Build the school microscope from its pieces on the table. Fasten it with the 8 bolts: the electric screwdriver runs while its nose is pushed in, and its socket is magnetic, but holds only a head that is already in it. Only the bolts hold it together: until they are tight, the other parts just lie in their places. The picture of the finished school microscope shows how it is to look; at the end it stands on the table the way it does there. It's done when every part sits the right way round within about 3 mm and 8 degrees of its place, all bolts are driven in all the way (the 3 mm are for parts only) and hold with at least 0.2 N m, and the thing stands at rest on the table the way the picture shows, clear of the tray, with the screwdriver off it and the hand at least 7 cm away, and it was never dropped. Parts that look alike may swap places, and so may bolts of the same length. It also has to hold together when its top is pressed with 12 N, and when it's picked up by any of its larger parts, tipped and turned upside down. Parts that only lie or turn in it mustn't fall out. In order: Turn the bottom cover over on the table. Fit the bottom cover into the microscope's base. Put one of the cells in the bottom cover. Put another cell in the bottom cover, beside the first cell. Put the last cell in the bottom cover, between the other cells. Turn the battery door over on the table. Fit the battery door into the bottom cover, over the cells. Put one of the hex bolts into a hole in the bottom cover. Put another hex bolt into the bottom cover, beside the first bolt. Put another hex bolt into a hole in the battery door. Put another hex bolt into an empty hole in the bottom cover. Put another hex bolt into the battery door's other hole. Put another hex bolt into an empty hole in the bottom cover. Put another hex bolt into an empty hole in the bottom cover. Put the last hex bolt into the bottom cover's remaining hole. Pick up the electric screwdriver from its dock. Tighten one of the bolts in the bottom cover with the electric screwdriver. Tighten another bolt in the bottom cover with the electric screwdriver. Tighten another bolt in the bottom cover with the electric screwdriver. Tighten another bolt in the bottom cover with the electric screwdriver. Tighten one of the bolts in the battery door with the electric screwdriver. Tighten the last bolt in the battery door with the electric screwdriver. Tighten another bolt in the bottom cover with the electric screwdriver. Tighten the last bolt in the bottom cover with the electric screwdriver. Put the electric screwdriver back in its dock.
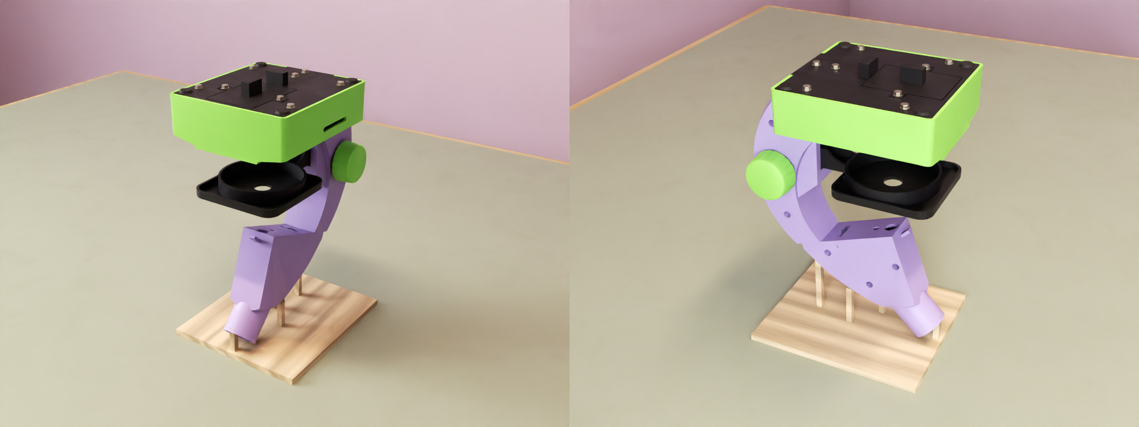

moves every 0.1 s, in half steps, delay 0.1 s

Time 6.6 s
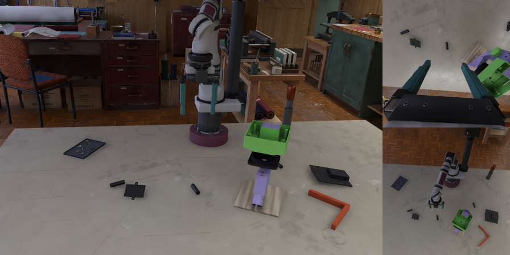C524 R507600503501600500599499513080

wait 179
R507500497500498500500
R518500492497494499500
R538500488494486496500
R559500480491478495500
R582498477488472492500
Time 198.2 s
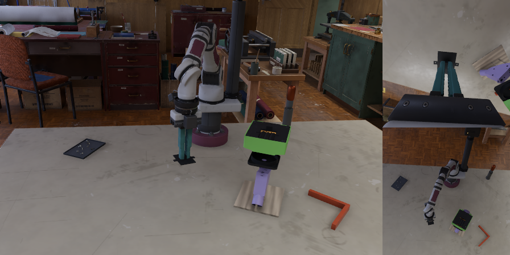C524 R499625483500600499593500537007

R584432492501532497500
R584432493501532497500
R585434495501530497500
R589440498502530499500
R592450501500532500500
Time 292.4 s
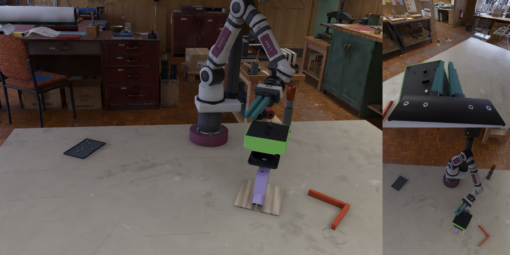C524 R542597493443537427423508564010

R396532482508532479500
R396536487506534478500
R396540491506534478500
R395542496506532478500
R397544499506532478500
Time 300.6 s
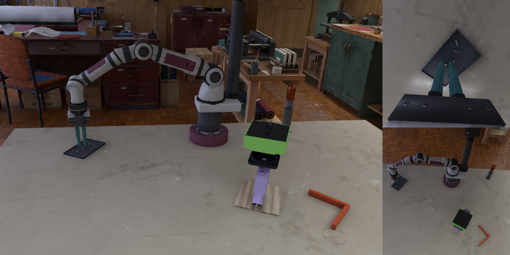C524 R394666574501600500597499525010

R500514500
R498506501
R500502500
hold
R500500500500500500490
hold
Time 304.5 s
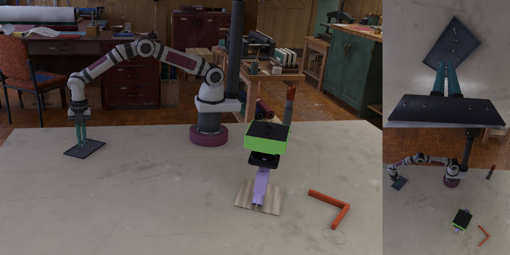C524 R397661566501600496599500517006

R545464404480530494500
R552464399480530489500
R556464399478530486500
R560464404479530483500
R564464406480530480500
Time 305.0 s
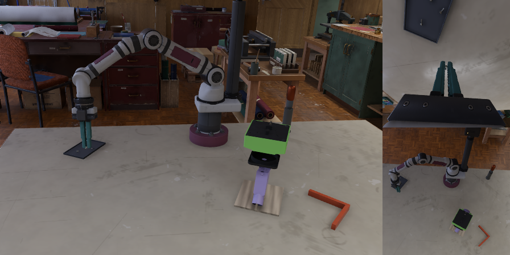C524 R410651542505598479599493492006

R570462410481528478500
R573462413482528475500
R576462419483528472500
R578464420487528471500
R582464422488526468500
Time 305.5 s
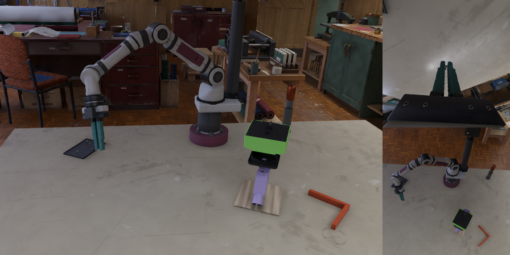C524 R428642519516591463591472469006

R585464425491524465500
R589462430492524462500
R594460435496524460500
R596458440497522460500
R598460446501520458500
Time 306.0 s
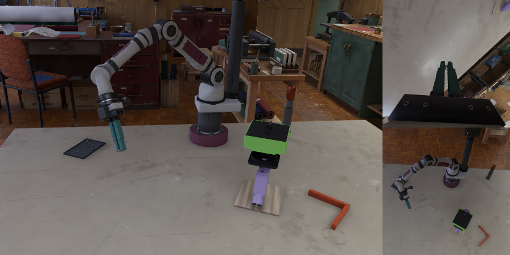C524 R452632501533582453569445453006

R601460451505518456500
R603460457507518456500
R605460460510516454500
R607460464512514453500
R608458468517514453500
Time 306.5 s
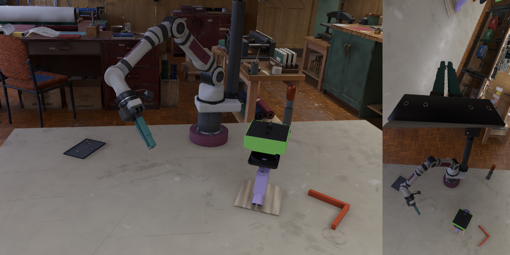C524 R479621490553569451537429440006

R611458473520512452500
R610456478523510453500
R610454482525508452500
R611456488529506452500
R612458497534504452500
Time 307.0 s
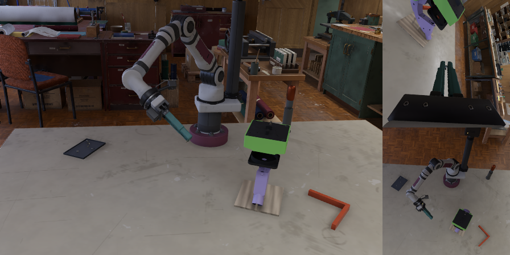C524 R507610484572553456502435424006

R612458501536502453500
R612458505539500454500
R611460510542496457500
R609466513543494459500
R599476517543494464500
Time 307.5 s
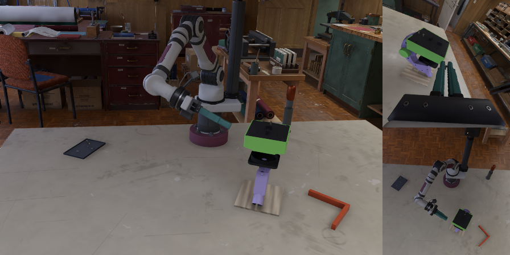C524 R536599485589536471483468407006

R587488519540494467500
R566500517531494476500
R546508510521496484500
R525512507512498493500
R508512503505498496500
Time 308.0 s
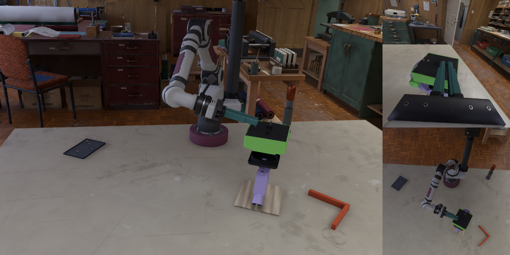C524 R554597489596522483483499402006

hold
hold
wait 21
R502502499
R503506497501500502500
R504508494
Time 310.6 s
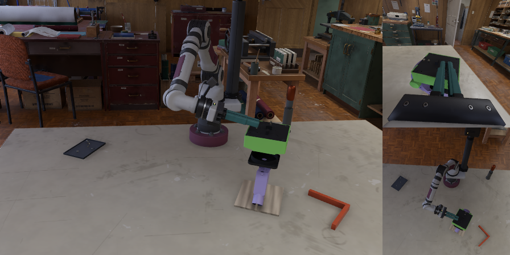C524 R554598489596521484483500401006

R503510497
R501510497
R500510500
R500508500
R500508500
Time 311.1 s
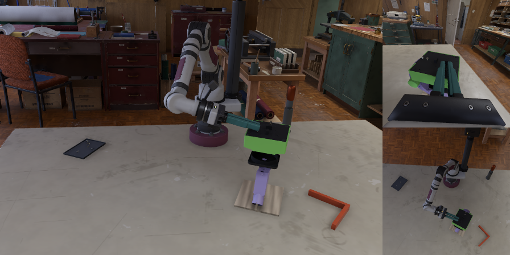C524 R555600489596522484483500401006

R500508500
R500504500
hold
hold
hold
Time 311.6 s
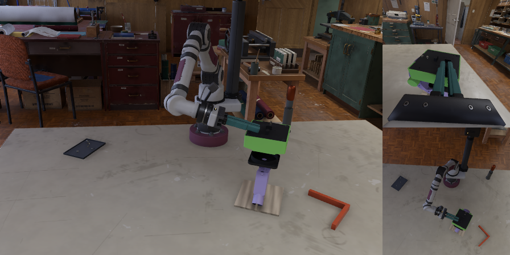C524 R555602489596522484483500401006

R500500500500500500515
R500500500500500500504
hold
hold
hold
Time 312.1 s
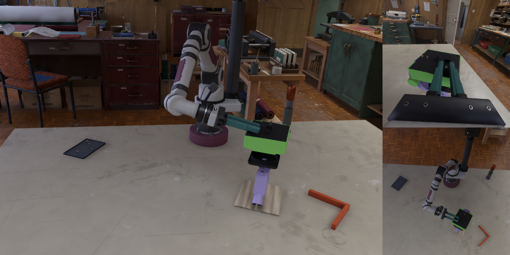C524 R555602489596522484483500401011

hold
hold
hold
hold
hold
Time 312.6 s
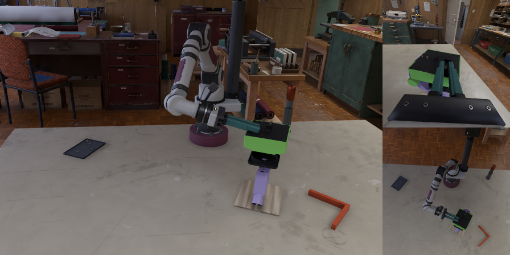C524 R555602489596522484483500401010

hold
hold
hold
hold
hold
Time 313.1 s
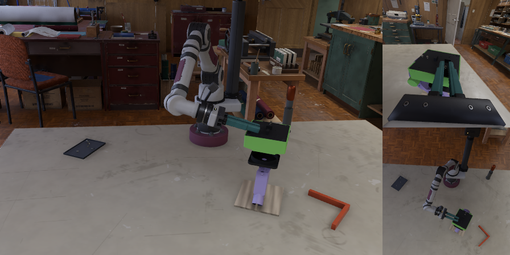C524 R555602489596522484483500401010

hold
hold
hold
hold
hold
